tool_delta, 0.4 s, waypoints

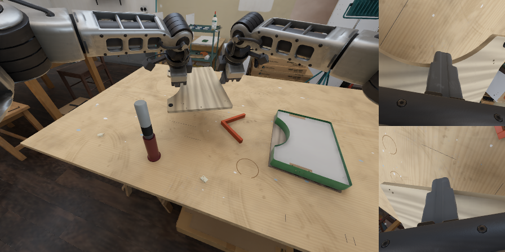R 128 242 530, -6 85 52, 10 53 -84, 0. L -44 244 508, -7 85 52, -12 -53 84, 0. Base. Head 4 42. Camera 438, 0 67 74, 100 0 0

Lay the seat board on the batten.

R489502496499495500500 L479497495500494502500 B500500478 E499500
